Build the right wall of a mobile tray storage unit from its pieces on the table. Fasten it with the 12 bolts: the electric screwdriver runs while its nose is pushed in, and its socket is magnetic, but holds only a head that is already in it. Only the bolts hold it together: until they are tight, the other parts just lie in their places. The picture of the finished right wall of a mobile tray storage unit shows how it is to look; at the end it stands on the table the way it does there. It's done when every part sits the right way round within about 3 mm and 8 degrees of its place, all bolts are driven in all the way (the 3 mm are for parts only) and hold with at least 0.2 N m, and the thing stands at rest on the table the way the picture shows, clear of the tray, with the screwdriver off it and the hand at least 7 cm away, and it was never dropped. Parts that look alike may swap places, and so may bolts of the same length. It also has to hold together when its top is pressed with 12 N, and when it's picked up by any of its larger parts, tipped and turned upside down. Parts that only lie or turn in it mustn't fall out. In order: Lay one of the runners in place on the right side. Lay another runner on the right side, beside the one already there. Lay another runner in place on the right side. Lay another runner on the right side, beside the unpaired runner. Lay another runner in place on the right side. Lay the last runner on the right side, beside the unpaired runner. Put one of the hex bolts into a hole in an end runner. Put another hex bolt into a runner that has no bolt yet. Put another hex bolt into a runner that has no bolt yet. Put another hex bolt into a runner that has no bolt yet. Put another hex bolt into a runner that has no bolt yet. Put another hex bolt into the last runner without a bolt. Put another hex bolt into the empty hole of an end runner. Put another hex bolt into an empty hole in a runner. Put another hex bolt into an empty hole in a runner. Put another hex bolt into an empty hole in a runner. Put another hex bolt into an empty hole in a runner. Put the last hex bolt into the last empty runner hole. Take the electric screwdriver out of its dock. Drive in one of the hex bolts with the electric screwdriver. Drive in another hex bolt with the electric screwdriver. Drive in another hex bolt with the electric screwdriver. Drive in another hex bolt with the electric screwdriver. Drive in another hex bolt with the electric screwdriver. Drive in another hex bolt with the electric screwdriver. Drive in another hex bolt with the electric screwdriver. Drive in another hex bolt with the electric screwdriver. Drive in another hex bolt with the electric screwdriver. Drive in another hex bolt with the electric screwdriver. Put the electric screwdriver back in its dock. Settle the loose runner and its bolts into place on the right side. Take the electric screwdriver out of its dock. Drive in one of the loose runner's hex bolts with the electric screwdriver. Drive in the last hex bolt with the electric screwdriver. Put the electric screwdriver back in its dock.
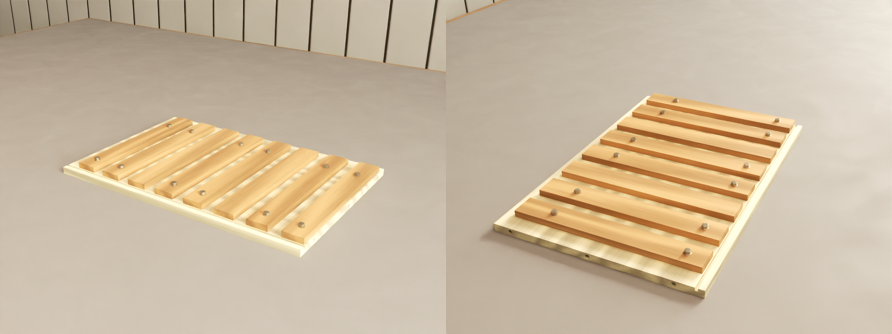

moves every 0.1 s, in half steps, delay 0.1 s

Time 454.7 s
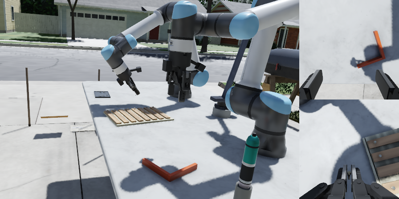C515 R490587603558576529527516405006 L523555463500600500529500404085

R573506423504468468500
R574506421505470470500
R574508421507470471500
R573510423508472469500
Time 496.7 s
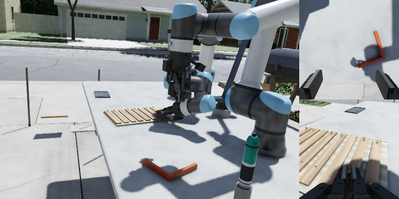C515 R518601561432539563569501573006 L523555463500600500529500404085

R500504500
R500504500
R500504500
hold
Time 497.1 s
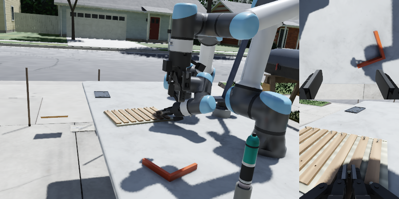C515 R518601561432538563569501573006 L523555463500600500529500404085

hold
hold
hold
hold
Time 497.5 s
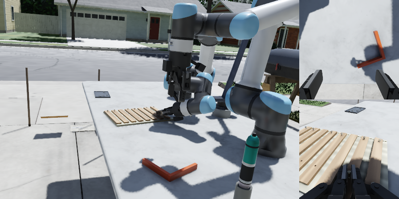C515 R518601561432538563569501573006 L523555463500600500529500404085

hold
hold
hold
hold
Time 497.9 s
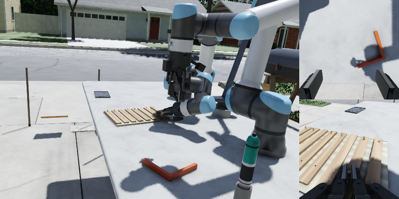C515 R518601561432538563569501573006 L523555463500600500529500404085

hold
hold
hold
hold
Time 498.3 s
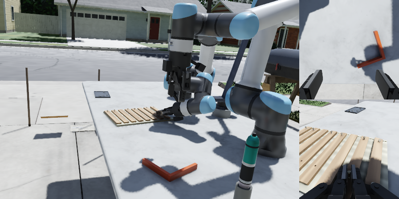C515 R518601561432538563569501573006 L523555463500600500529500404085

hold
hold
R500502500498500499515
R500502500498500499513
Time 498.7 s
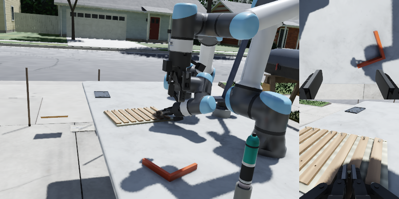C515 R518601561432538563569501573006 L523555463500600500529500404085

hold
hold
hold
hold
hold
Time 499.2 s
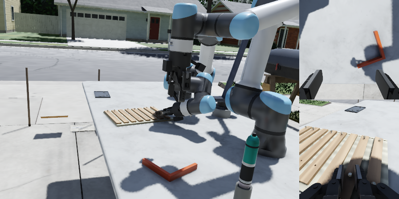C515 R518602561432539563569502573019 L523555463500600500529500404085

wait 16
R500498500
R500482500
R496462505
R476456528502508488500
R454462557505516472513
